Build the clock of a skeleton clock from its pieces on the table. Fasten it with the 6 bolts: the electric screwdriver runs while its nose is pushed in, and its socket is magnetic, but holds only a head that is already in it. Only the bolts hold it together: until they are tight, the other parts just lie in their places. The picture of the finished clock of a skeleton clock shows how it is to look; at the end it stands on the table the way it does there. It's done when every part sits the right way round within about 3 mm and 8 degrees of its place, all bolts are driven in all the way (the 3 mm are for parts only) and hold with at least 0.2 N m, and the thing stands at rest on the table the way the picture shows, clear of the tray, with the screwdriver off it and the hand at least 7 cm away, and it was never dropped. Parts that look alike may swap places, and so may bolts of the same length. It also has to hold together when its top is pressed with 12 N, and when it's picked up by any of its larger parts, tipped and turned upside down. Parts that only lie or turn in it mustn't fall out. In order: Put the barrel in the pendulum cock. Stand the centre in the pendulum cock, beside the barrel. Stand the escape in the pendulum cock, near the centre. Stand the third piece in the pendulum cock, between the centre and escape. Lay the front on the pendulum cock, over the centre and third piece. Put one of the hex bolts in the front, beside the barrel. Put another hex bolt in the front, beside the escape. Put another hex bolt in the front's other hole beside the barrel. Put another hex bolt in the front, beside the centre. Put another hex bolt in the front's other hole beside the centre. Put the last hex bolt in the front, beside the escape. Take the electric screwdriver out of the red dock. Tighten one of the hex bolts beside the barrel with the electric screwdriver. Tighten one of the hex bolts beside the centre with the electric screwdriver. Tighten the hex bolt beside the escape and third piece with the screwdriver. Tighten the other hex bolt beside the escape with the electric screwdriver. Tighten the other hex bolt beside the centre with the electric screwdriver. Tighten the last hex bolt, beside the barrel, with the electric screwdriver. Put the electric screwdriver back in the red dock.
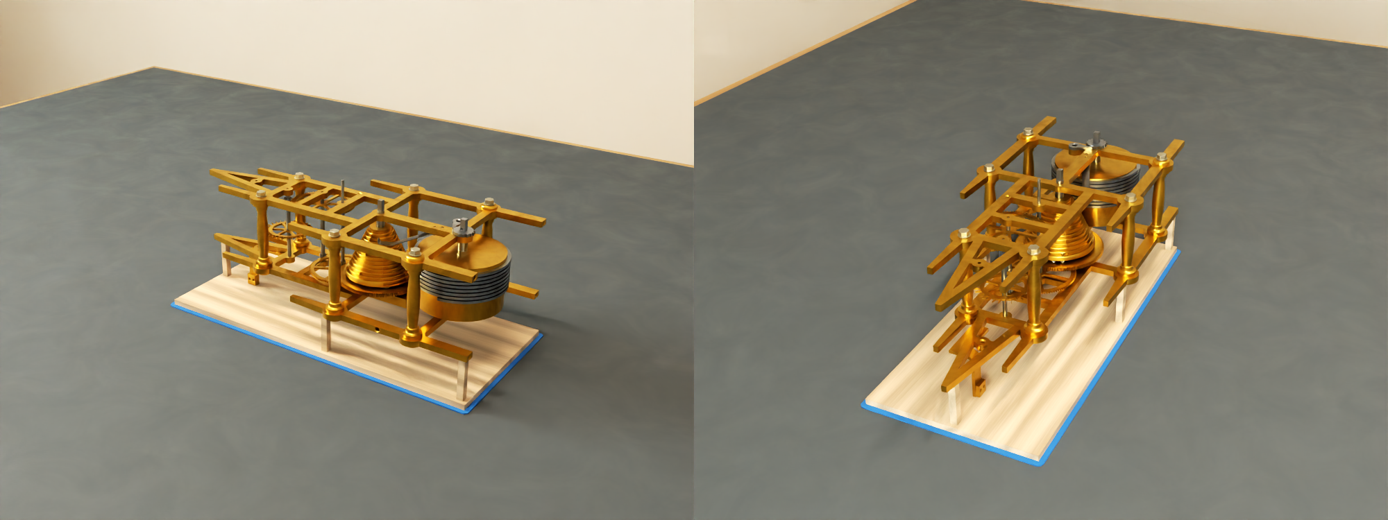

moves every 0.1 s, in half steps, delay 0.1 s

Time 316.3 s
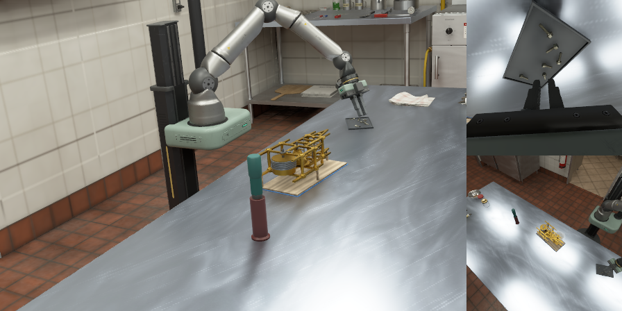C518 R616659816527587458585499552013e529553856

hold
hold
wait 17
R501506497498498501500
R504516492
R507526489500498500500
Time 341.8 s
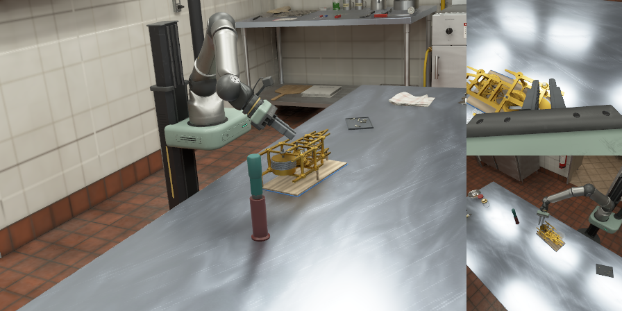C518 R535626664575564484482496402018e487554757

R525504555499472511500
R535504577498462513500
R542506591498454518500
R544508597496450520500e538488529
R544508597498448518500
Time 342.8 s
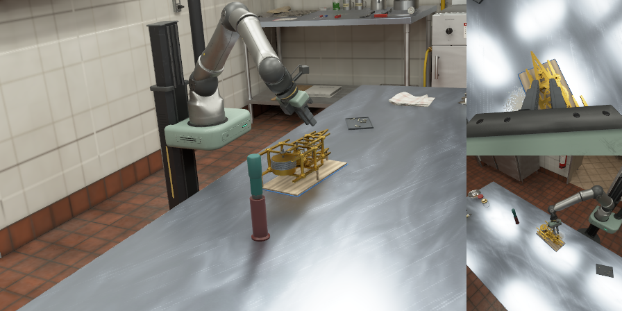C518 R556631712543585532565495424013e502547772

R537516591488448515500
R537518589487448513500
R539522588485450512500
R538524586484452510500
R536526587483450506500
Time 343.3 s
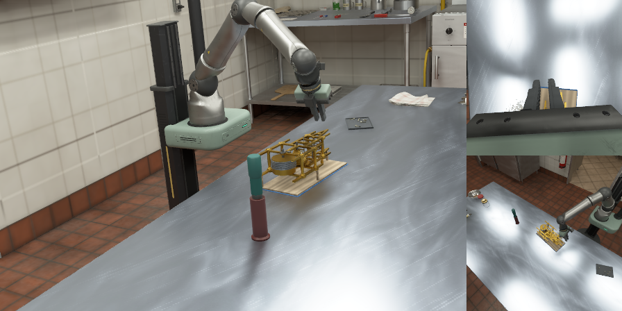C518 R565636734519592534591497459013e510543785

R537526584484450501500
R539526584484450501500
R543526583481452500500
R543528583481452500500
R543526583483450500500
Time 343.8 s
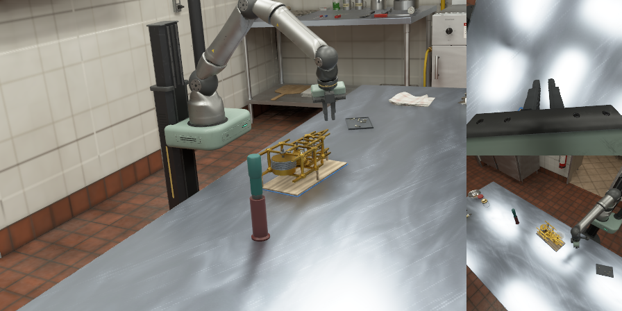C518 R576643758503597523600495506013e516541798

R547526581482450498500
R547524583482452496500
R547524583484452495500
R545524582485450493500e519500549
R546526584485450488500
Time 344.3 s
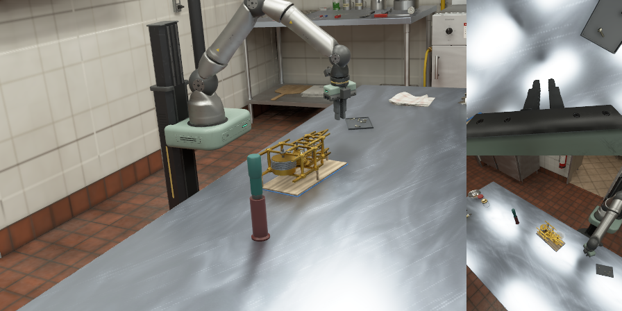C518 R590651782500600505583497556013e521541811

R548528585487452487500
R548528585487452487500
R546524579487454487500
R539520569490458489500
R528516552493468492500
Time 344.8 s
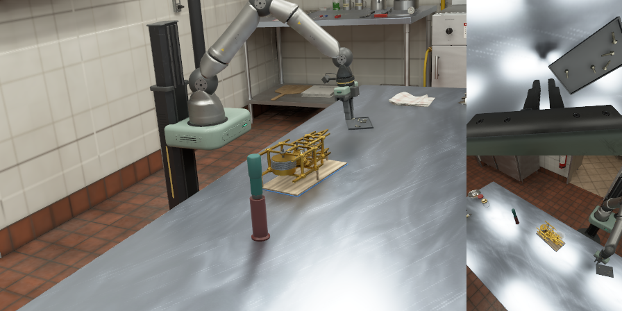C518 R601657803510599496554498584013e526543821

R517512537494480496500
R509506520497490497500
hold
hold
R500500500500500500500
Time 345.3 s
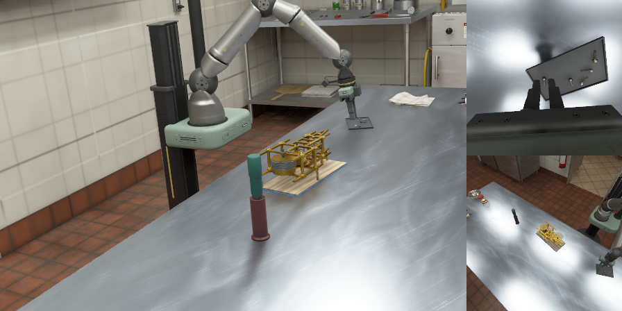C518 R605659810514599495541499591013e527544823

R500500500
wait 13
R502506499
R502516499
R502526499
R504532499
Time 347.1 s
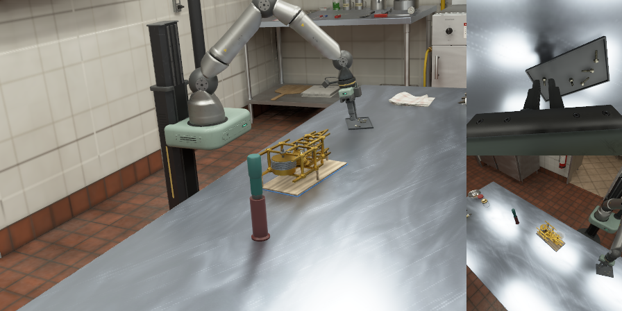C518 R605662810514599494541499591013e528545823

R504530499
R502518499
R500508500
hold
R502502499
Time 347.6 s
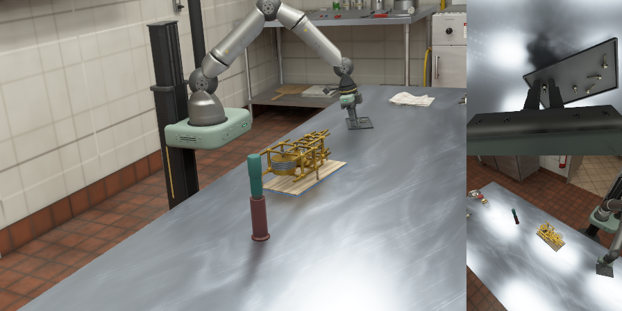C518 R606667809514599494541499591013e531548823

hold
R500500500500500500496
hold
R500500500500500500497
hold
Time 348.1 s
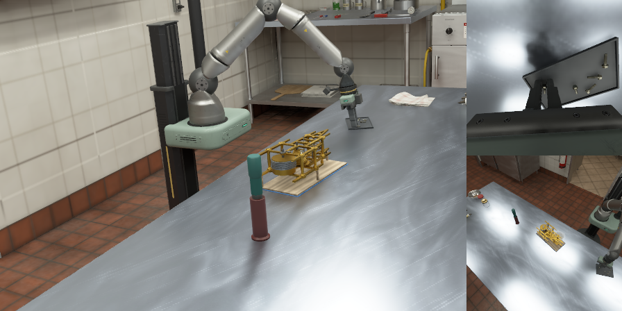C518 R606667809514599494541499591008e531548823

hold
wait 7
R500496500
R498488501
R498474501
R500462500
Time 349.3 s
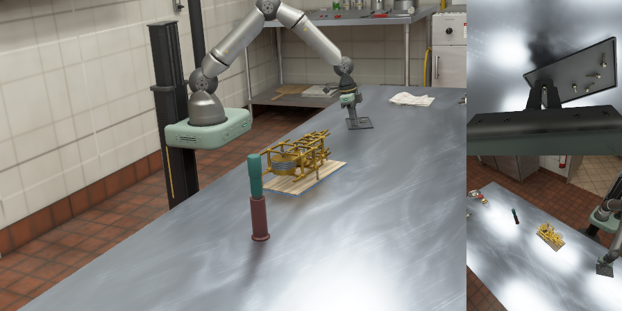C518 R606664809514599494541499591008e529546823

R502460499
R502470499
R500484500
R500492500
hold
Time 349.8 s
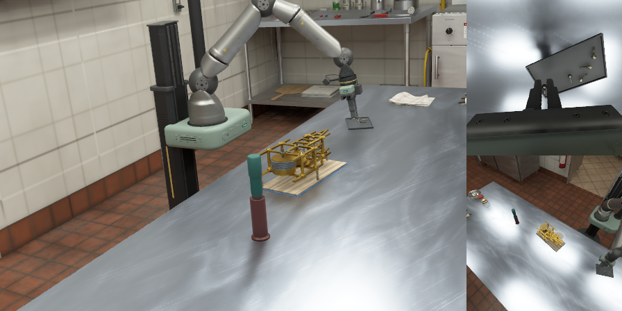C518 R606657809514599495541499591008e526544823

hold
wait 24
R499500498
R496498493503504501500
R491496486503512503500
R484492478506520506500
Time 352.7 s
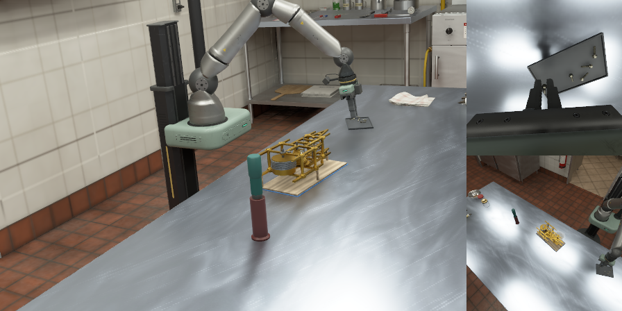C518 R605657808513599495545499589008e526543822

R477490470510528509500
R471488459513536513500
R468486456516540516500
R465484455516542516500
R465484453516542516500
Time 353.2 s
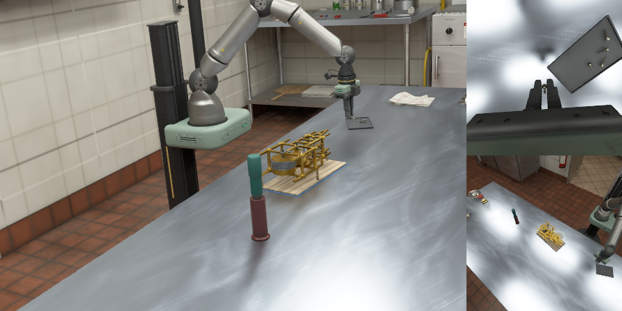C518 R597653797501600505573496569008e525543816

R465484453516542516500
R465484453517544513500
R465482453518544511500
R467482452520542508500
R469482453521542506500
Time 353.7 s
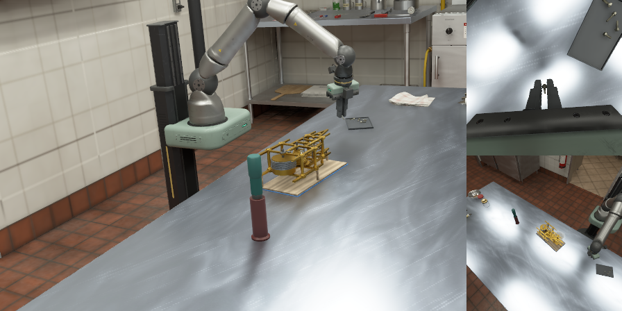C518 R587649784495597523594497533008e522543806

R470482455520542504500
R470484455522542501500
R472484455522542501500
R473482452522542501500
R475480452522542501500
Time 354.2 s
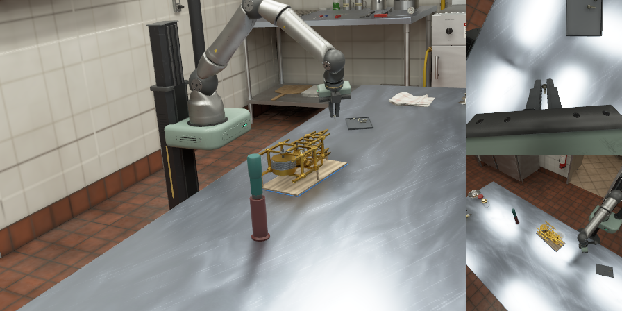C518 R579644771507590542600496492008e516542796

R472480450521544499500
R472480450521544495500
R472478450520542491500
R474478450518542490500
R476478449517542488500
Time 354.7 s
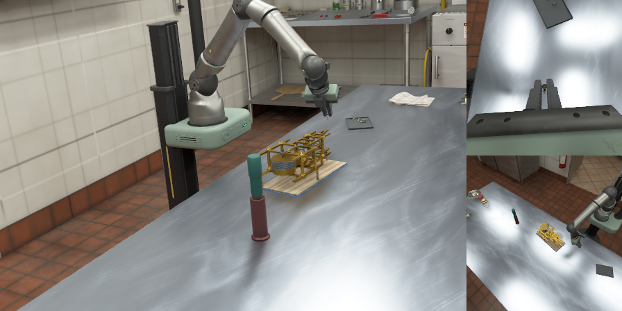C518 R572638758531580551588496452008e508540787

R477478446517542488500
R477478446516542486500
R476480449516544486500
R475480445516544486500
R474480443516542486500
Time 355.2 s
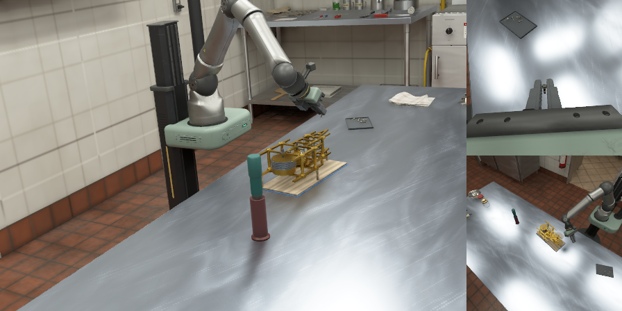C518 R566632743561566544561497420008e498538782

R474482443513542483500
R474484443511542482500
R474490441506544481500
R475494441504544480500e481496494
R475496441503542478500
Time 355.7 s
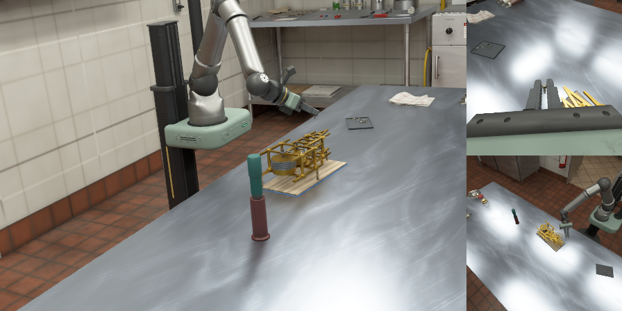C518 R558628725586548516519497402008e490536779

R475498441501542478500
R472498442501544478500
R473500446502540480500
R476512455503532484500
R483524468502524489500
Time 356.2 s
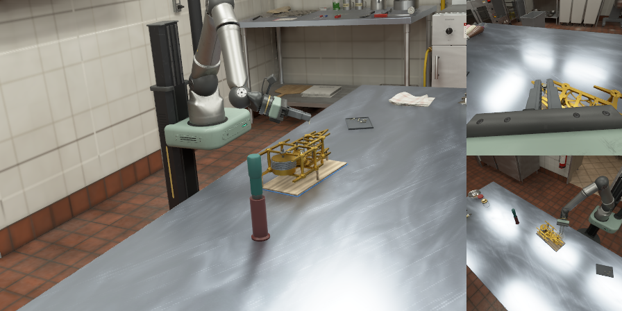C518 R551629712593533486486499401008e487538774

R490526482500514494500
R498522494
R500512500
R500504500
hold
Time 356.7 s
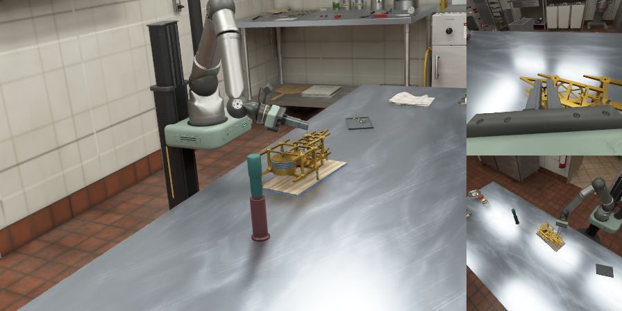C518 R550633709593531481480499402008e487540771

hold
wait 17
R500502500496500501500
R502506499494500502500
R502506499494500500500
R500504500494500500500
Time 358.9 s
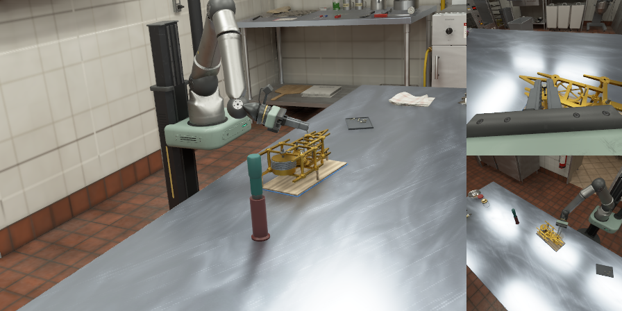C518 R550634709593531480480496402008e488541771

R498504501
hold
R500504500
R500504500
R500504500
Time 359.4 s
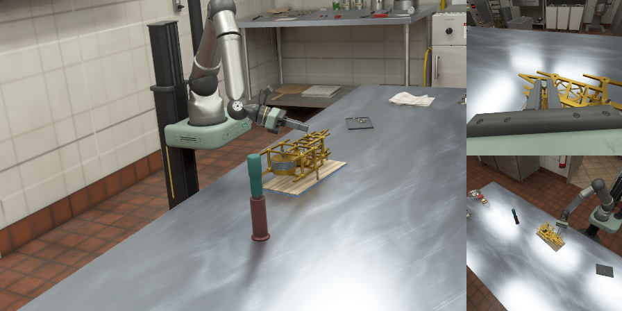C518 R550635709593530479480494402008e488541770

hold
R500502500
R500504500
hold
hold
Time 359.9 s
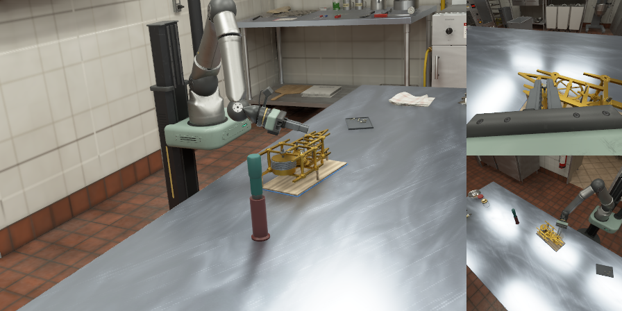C518 R550636709593530479480494402008e488542770

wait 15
R500502500
R500504500
R498506501
hold
R500504500
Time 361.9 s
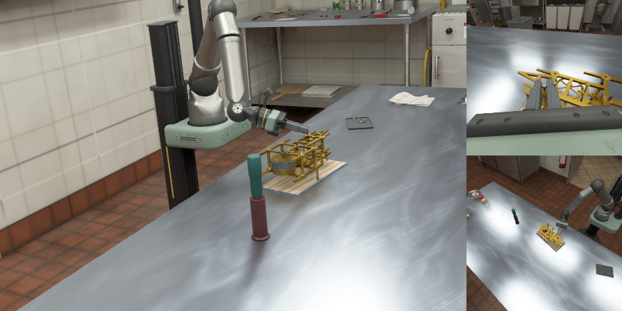C518 R550637709593530479480494402008e488542769

R500504500
hold
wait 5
R500500500500500500507
hold
hold
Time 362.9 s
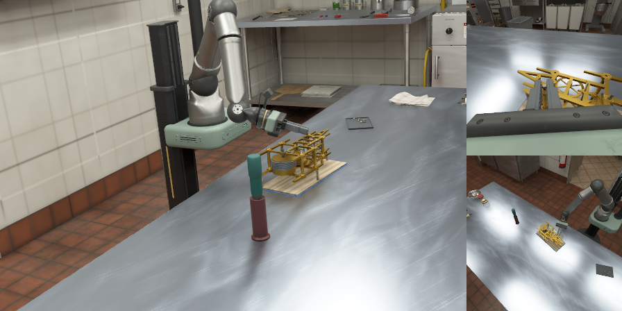C518 R550637709593530479480494402015e489542769

hold
R498500501
R494498502
R488492502
R482482504
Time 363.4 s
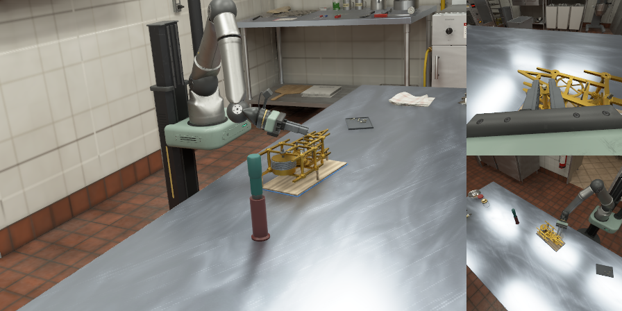C518 R549637709593530479480494402015e488542770

R483472506
R485464505
R488462502
R492472501
R497484499
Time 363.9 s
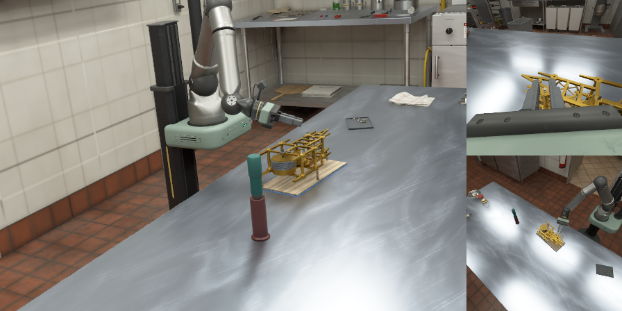C518 R545629711593530479480494402015e484536775

R499492498
hold
hold
hold
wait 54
R501500502500500500497
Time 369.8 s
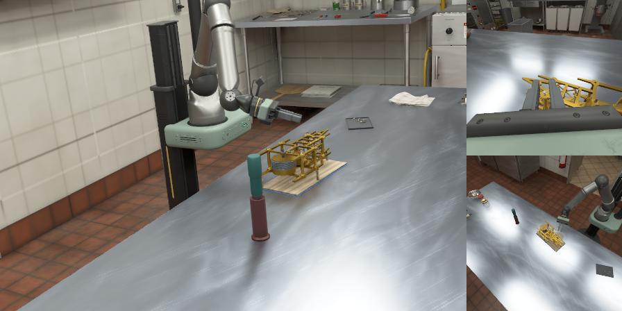C518 R545627710593530479480494402015e484536776

R504502507501496502500
R509504514499490504500
R516506528499480511500
R524510545497468516500
R533512560496458520500
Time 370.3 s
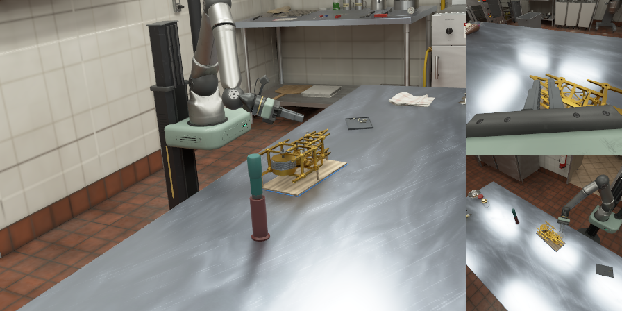C518 R549629718592539496500492400012e485536777

R539514571498450526500
R541516577496446527500
R539516577495444527500
R537518578492444526500
R534520575487444524500
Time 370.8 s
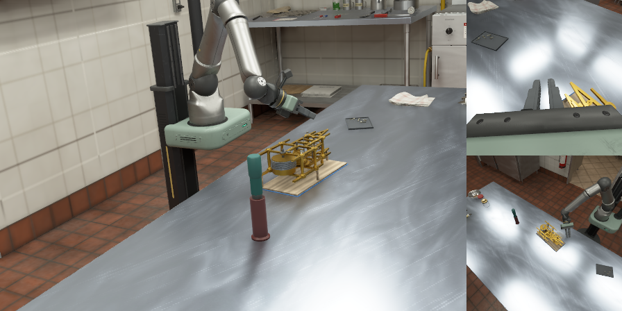C518 R560634739571561536551492414012e493536780

R531524572484444522500
R532526569482444521500
R532524567481446519500
R531520566481446517500
R533520567478444516500
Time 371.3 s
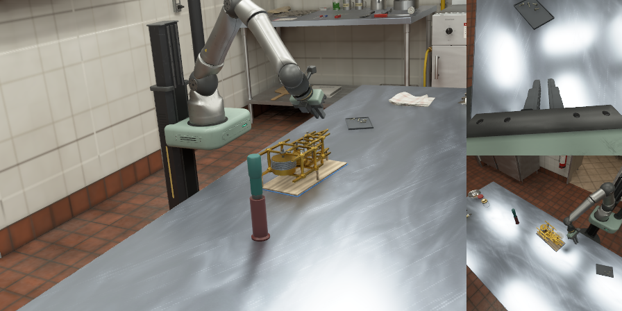C518 R568639756538577551585493448012e505539786

R535522566475444513500
R535520564475446508500
R537518564475446507500e540506550
R538520563473446503500
R538520563473446501500
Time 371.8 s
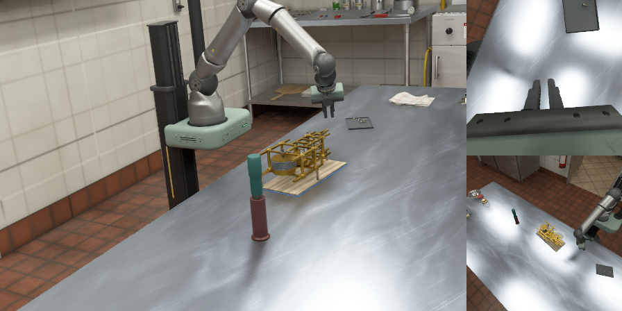C518 R579646776504592539600494506012e516541797

R537520557473446496500
R540522560473444495500
R542522562474444492500
R546520560475446489500
R547520558476446487500
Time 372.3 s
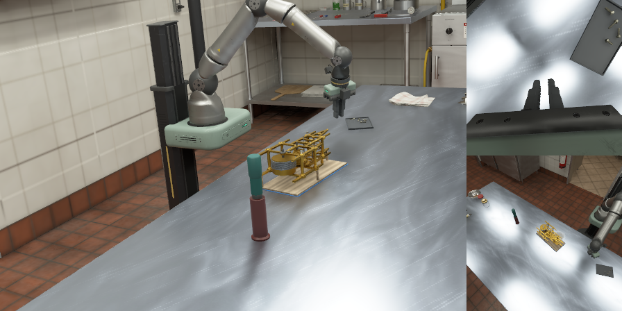C518 R589651791496598517585495552012e522542810

R549518562478446484500
R549518562479446482500
R549518562482446479500
R547518562486446477500
R547516564487446475500
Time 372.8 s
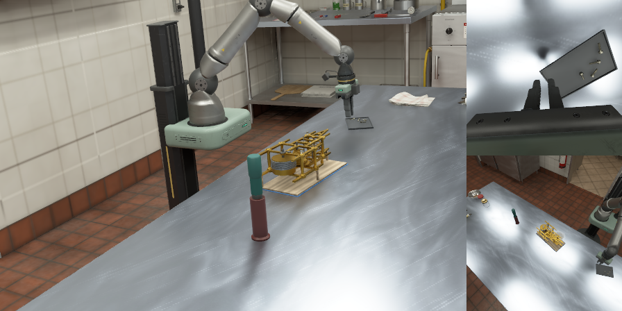C518 R602656808510600500547496588012e525543820

R544514561488450477500
R539514552489456480500
R529510536493468486500
R519506523495482491500
R510502511498490494500
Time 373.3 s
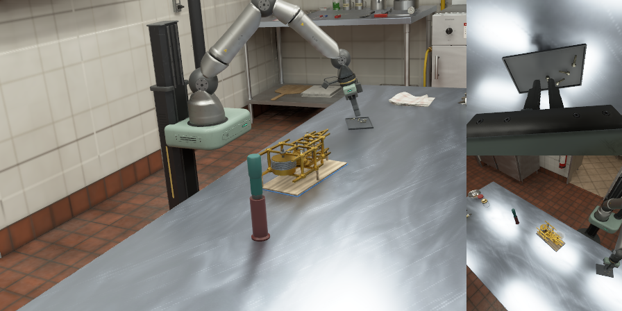C518 R612659820526596497513499599012e527544824

R504500505
R500500500500500500500
R500500500
hold
hold
hold
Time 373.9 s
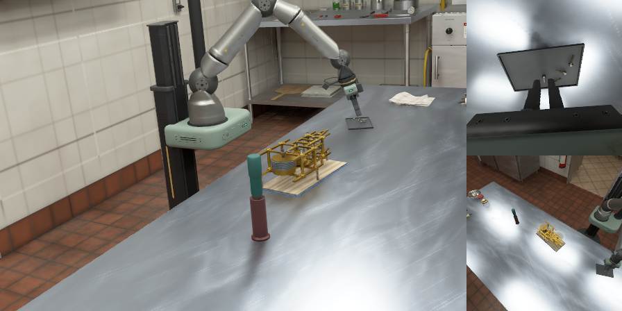C518 R612659821527596498511499599012e527544824

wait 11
R502508499
R504518501500498500500
R508528499
R510532499500498500500
R508526497
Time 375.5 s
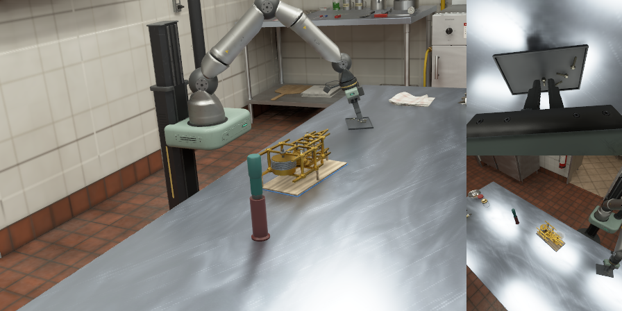C518 R614665820527596498510499600012e530547824

R504516499
R502508499
hold
hold
R500502500500500500497
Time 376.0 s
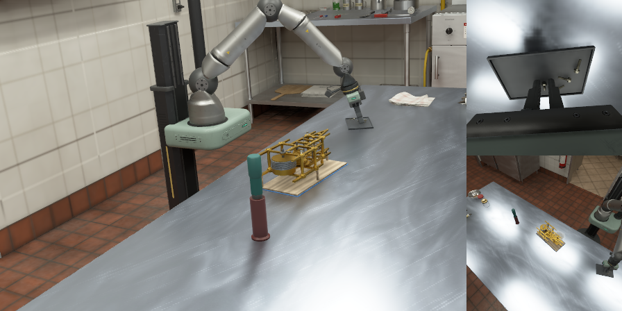C518 R614667820527596498510499600012e532549823

R500502500500500500497
R500500500500500500497
hold
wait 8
R500496500
R500486500
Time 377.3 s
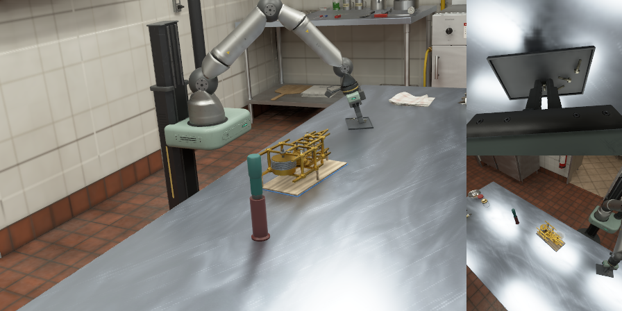C518 R614667820527596498510500600008e531549823

R501472502
R501460502
R501460502
R500470500
R500484500
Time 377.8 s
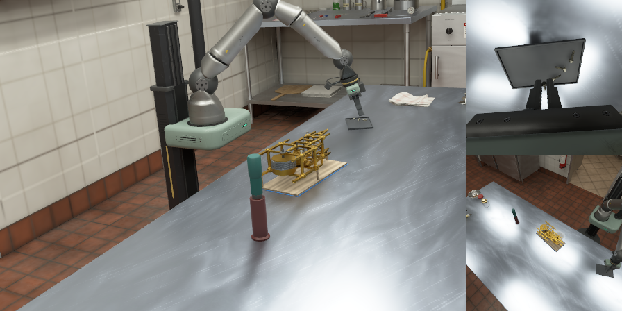C518 R614658821527596498509499600008e527545824

hold
hold
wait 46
R499498496501502502500
R492496490501506502500
R484494478504514505500
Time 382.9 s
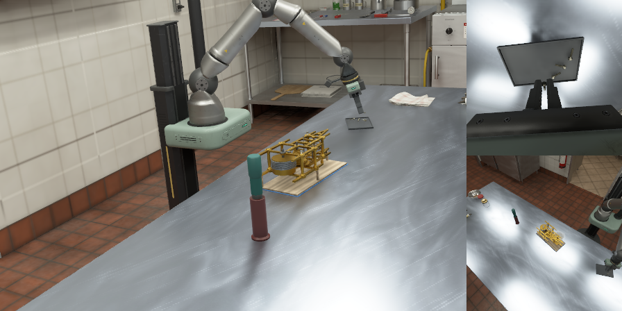C518 R613657819526597498513499599008e527544823

R472492467505524509500
R463488453506534513500
R455482448507540514500
R452482440508544516500
R450484439508546518500
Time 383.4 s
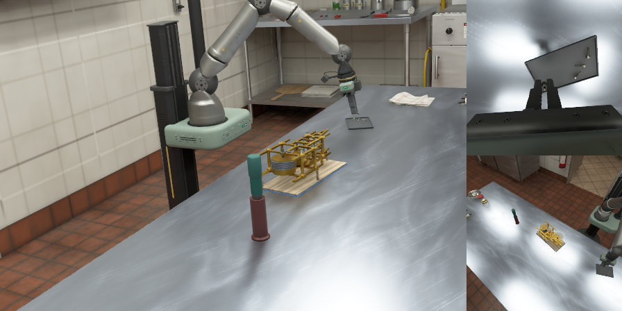C518 R603653807514599497543496590008e523541821

R450486439510546518500
R450484441510544516500
R451484443509544514500
R453484442511546513500
R453484442515546512500
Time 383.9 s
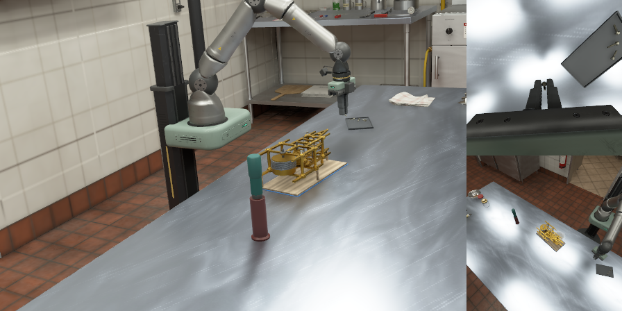C518 R590649791500600504578497563008e520539815

R455484443518544509500
R456484445517544507500
R456484445517544507500
R455484443517544507500
R457484441517546507500
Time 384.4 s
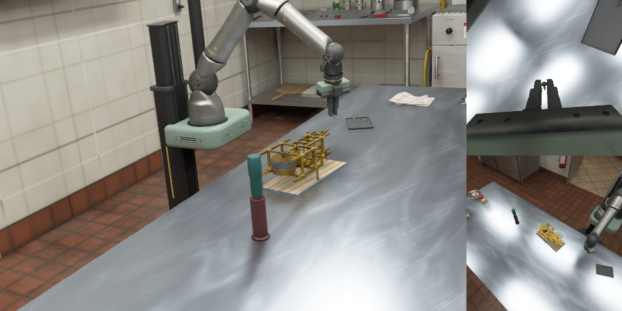C518 R577644775499598521597496524008e515538805

R459484442518546504500
R457484443518544502500
R457482443517544500500
R460482444518546496500
R462482445517546494500
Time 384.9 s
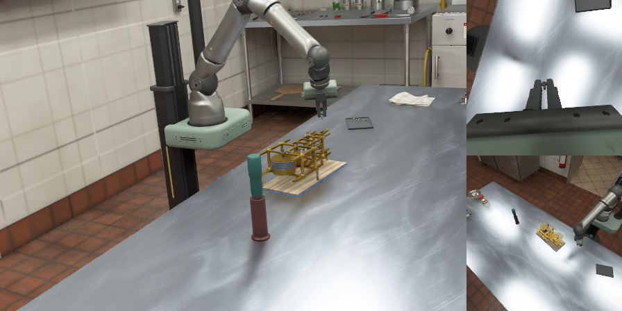C518 R566640759510593536598497480008e509537796

R462482443517544494500
R461482441517544494500
R459482442517544494500
R459482442516546492500
R462482439516546490500
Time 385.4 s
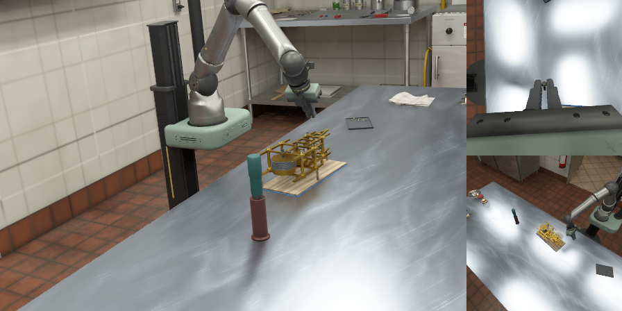C518 R555635743533585541580498440008e501536788

R462484439513544489500
R464486438512544485500
R463488436509546484500
R460490433509546484500
R458492434507546485500e477502482
